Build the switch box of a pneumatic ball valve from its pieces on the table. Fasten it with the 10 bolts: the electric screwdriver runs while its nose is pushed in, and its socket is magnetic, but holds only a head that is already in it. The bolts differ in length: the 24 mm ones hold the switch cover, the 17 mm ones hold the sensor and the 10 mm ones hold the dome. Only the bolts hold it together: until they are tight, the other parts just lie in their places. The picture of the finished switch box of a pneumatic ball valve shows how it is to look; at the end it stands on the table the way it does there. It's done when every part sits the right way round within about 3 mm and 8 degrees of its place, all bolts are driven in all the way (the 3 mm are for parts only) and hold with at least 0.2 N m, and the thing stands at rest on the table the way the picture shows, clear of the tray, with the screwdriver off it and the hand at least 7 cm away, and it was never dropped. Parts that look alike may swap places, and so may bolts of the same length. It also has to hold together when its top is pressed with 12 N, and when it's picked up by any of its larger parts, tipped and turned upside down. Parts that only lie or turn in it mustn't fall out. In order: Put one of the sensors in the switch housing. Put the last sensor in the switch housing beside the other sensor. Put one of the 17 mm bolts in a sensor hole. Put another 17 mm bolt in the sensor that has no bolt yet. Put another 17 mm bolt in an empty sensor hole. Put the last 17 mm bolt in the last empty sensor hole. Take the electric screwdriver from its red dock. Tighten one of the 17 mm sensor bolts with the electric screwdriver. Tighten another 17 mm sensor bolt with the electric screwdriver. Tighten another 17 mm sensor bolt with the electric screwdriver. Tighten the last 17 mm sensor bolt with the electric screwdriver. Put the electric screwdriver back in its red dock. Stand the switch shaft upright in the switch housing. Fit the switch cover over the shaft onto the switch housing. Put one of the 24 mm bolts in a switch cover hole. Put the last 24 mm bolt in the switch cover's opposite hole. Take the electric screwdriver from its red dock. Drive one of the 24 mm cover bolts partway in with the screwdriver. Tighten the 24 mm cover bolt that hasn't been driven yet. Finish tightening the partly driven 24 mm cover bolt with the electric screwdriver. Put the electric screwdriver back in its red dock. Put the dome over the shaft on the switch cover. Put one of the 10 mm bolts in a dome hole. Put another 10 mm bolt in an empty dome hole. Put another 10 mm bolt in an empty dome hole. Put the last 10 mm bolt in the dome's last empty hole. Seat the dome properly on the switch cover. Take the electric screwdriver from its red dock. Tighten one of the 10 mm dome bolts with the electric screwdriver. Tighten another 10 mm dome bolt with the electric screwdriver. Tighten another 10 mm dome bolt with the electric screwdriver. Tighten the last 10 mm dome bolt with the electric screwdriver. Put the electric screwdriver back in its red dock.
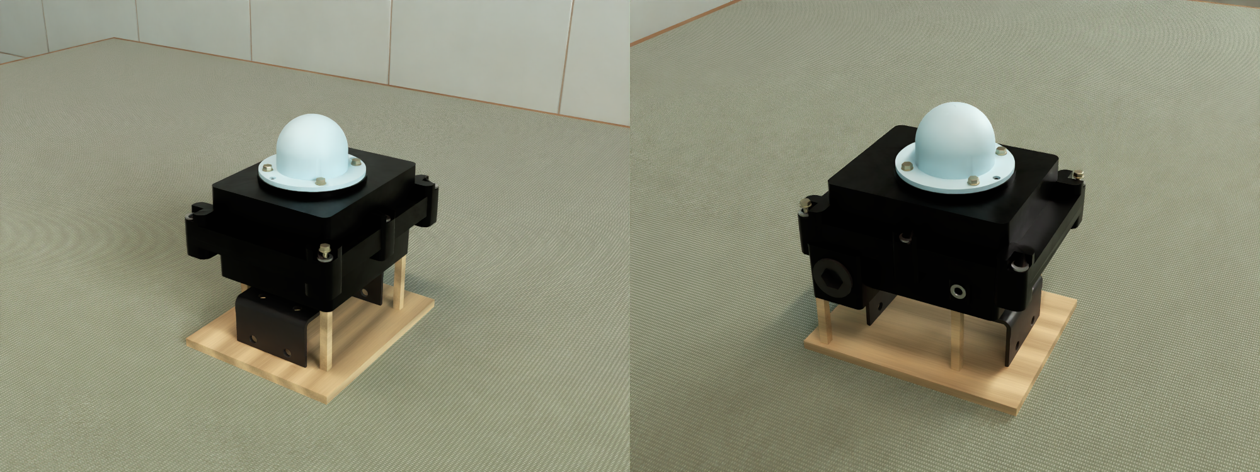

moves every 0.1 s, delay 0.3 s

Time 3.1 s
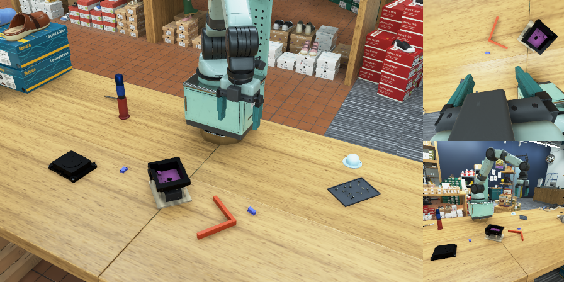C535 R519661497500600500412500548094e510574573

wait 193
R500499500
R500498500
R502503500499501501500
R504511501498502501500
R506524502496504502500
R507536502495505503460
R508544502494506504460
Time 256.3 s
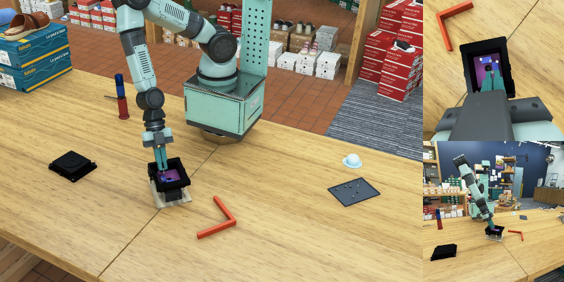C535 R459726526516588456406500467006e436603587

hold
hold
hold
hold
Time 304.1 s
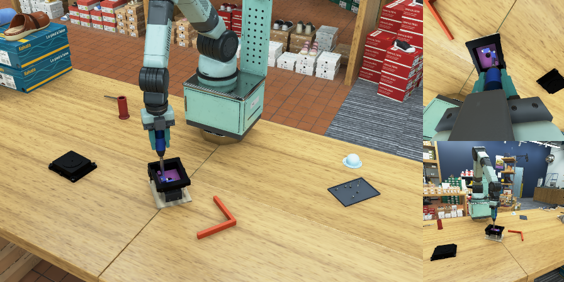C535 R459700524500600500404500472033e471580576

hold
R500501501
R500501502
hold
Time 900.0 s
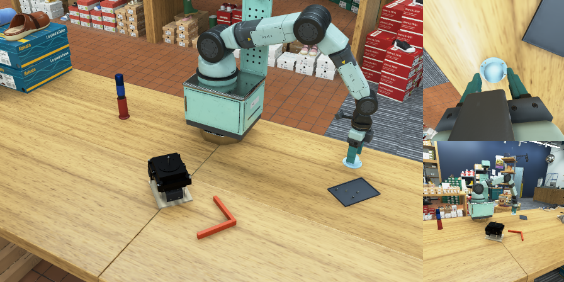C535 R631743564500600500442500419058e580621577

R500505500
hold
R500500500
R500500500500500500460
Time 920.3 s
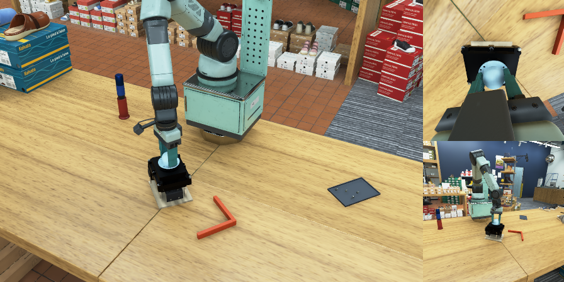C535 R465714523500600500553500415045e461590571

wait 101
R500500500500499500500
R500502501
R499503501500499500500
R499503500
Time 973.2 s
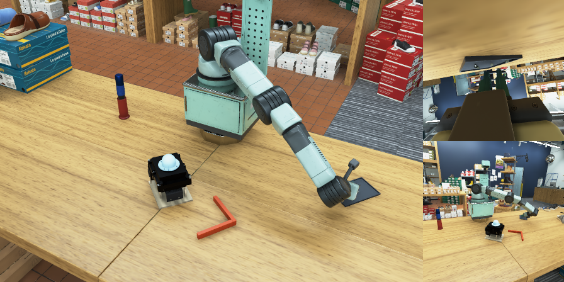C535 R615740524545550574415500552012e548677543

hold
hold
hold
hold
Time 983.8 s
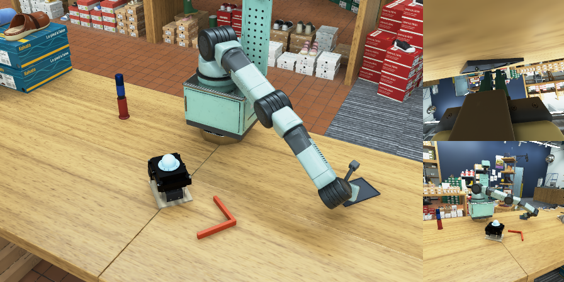C535 R616742524546551573415500553012e549675543

R500500500498504502500
hold
hold
hold
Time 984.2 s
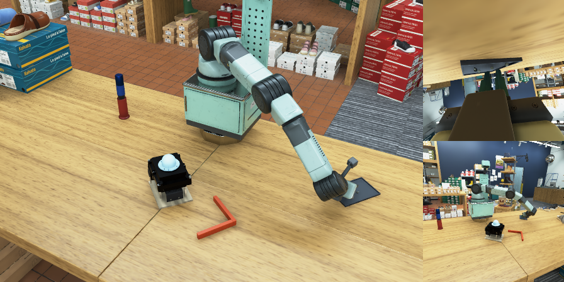C535 R616742525551557565422500562012e546659538

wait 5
R500501500
R501502500
R501503500
R500504500
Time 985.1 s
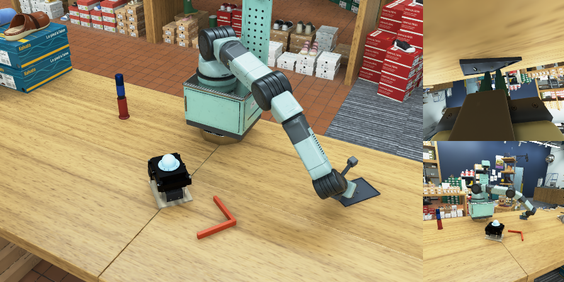C535 R616742524551557564422500563012e546658538

R499505500
R500504500
R500502500
hold
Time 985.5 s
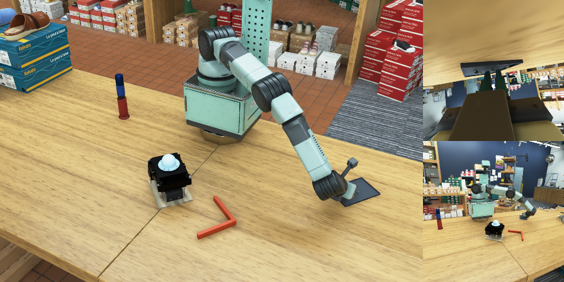C535 R616744524551557564422500563012e546660538

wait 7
R500501500500500500488
hold
hold
R500501501
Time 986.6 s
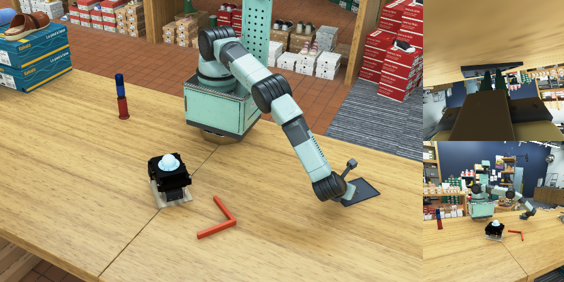C535 R616744524552557564422500563012e546661538

hold
R500499501
R500498501500503500500
R501497500500507500500e489486494
R501498499500511500500
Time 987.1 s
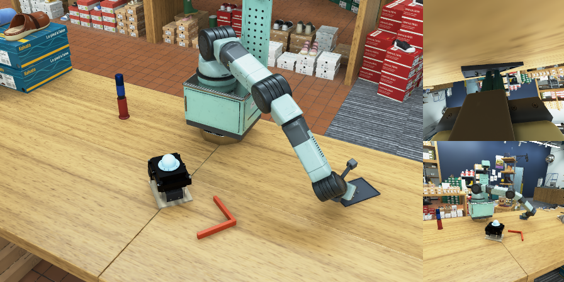C535 R616744524552557564422500563006e546661538

R501498498500514500500
R500499499500515500500
R500501499500513500500
R500502499500509500500
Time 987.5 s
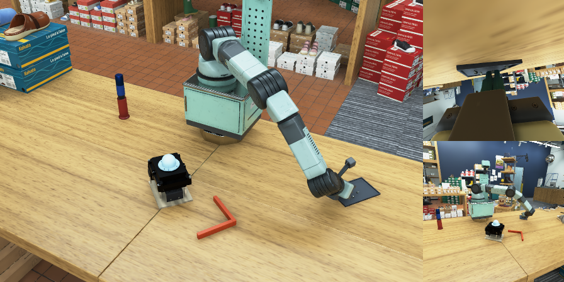C535 R616743524561557555433500574006e540653536

R499502499
R500501500
hold
hold
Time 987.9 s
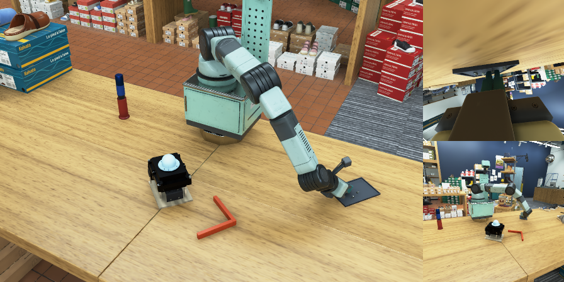C535 R616744524568557546444500583006e536650534

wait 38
R500500500500500500514
R500500500500500500505
hold
hold
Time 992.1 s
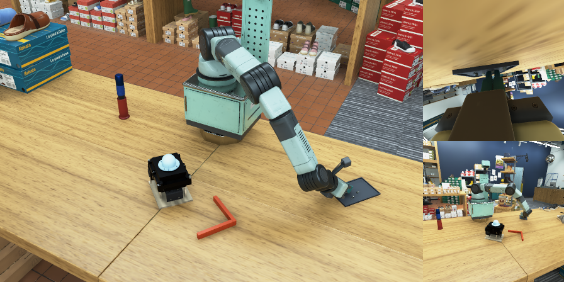C535 R616744524568557546444500583006e536650534

hold
hold
hold
R500498500
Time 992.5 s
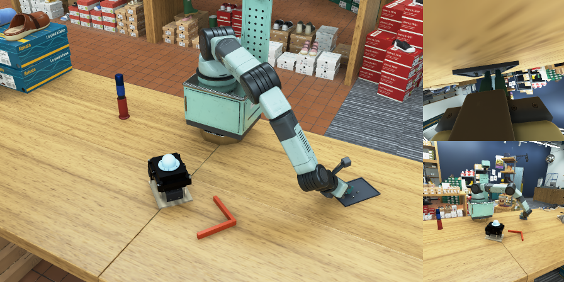C535 R616744524568557546444500583011e536650534

R500496500
R500494500500498498500
R499493500501496497500
R499493500503495497500
R499494500503494497513
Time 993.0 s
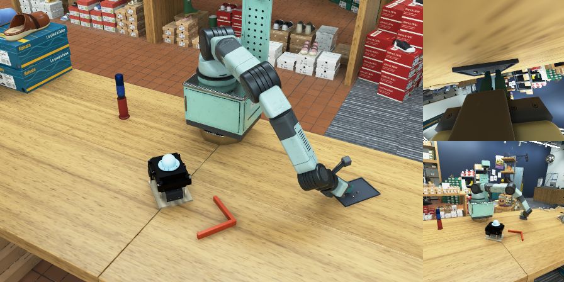C535 R616742524568557547443500582011e536649534

R499496500503494497500
R499498500502495497500
hold
hold
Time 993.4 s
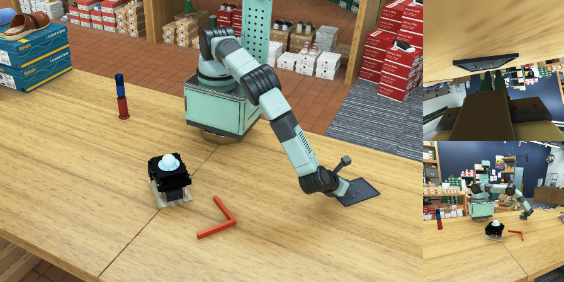C535 R616740524566552555436500577020e537652534

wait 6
R500499500
hold
R500500500
hold
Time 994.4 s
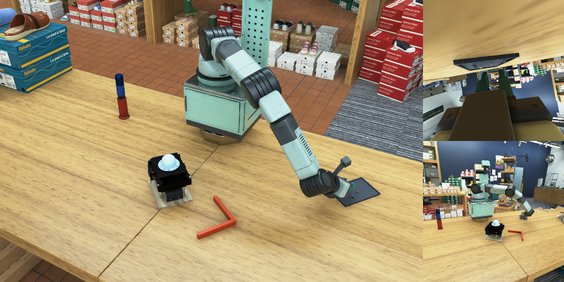C535 R615740524565550557434500576024e537654534

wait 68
R500500500500499500488
R500502500
R500504500500498500500
R500506500500497500500
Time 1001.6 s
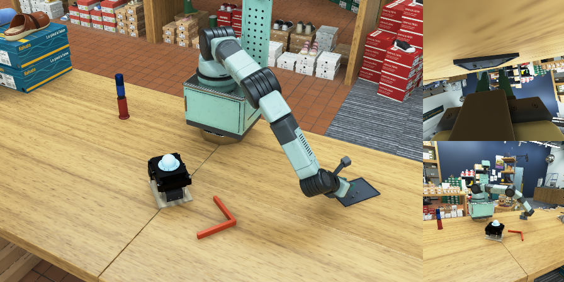C535 R615740524565550557434500575019e537654534

R500507500500497500500
R500507500500498500500
R500506500
R500505500
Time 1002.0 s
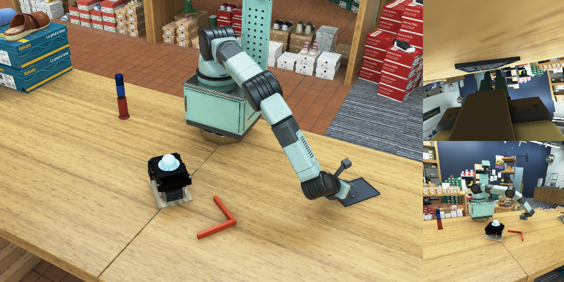C535 R615742524563550559431500573012e539658535

R500504500
hold
hold
R500501500
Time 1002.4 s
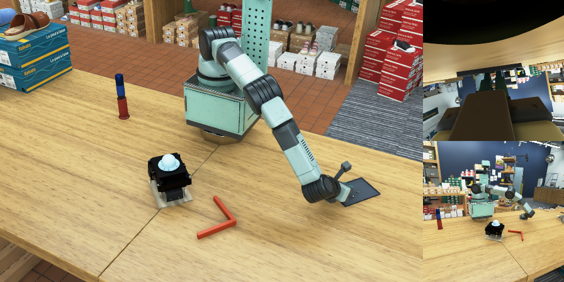C535 R615744524563550560431500572012e539660535

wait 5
R500501500500500500488
hold
hold
hold
hold
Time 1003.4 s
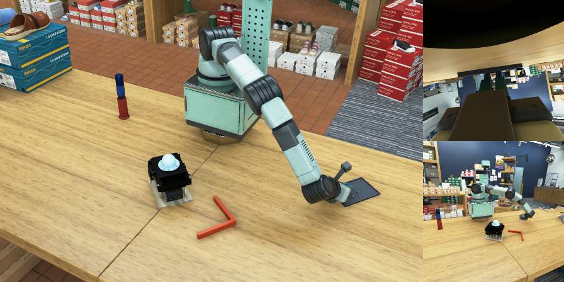C535 R616744524563550560431500572006e539661535

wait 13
R499499501
R495496500499500501500
R487492498497500503500
R475490496495499505500
R463488495493499507500
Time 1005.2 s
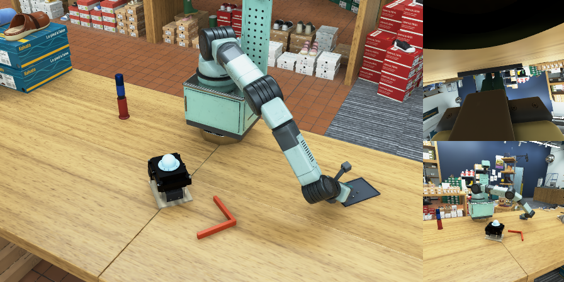C535 R615744524563550560431500572006e538659535

R454489495492499509500
R449490495491498510500
R446491495490498510500
R446491496490498511500
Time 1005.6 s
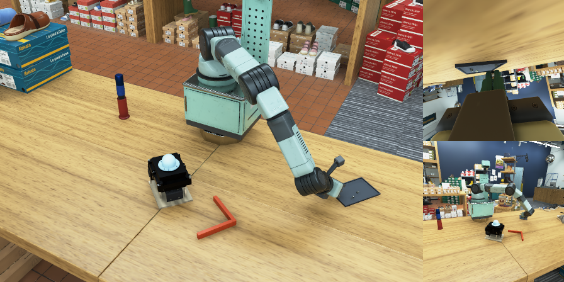C535 R603739522558560555430501572006e532643533

R446490497490498511500
R446490497490499511500
R446490498490499510500
R446490500490498510500
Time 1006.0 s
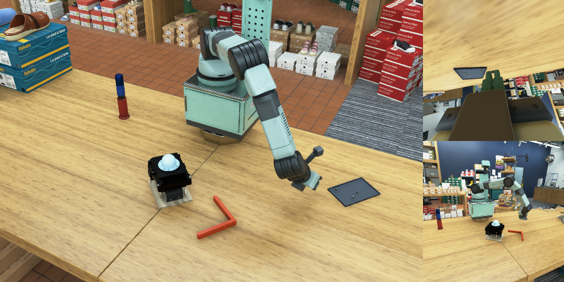C535 R580735520547575546429501570006e524624535

R445490500490498511500
R446490500490499511500
R446490501490499510500
R444489503489499510500
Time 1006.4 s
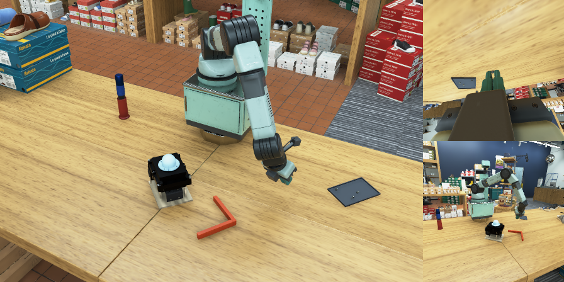C535 R559731520536586536428501569006e519612539

R445489504489498511500
R448489505489498511500
R448488506489499511500
R446488507489499511500
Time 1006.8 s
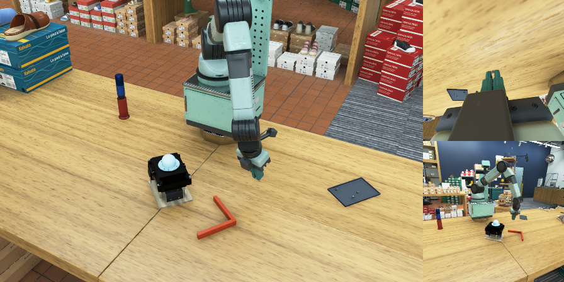C535 R533726521520596520427501568006e513597548

R447489508489499510500
R446488509489499511500
R446488509488499511500
R447489510488498511500
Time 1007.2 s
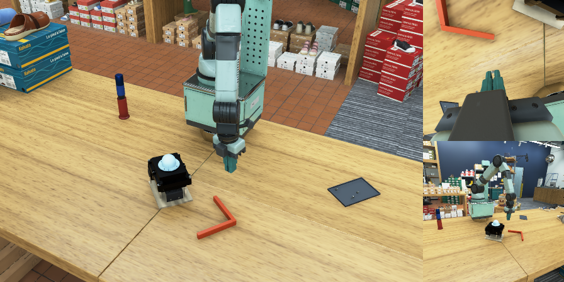C535 R510721523504600504425500566006e509588556

R449490511489498510500
R453490510489499510500
R459492509490500509500
R470497507493500506500
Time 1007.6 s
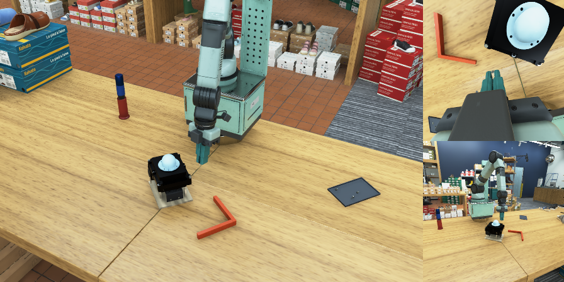C535 R486716528489598486424500564006e504582562

R481501505496499504500
R491503503
R497503501499500501500
hold
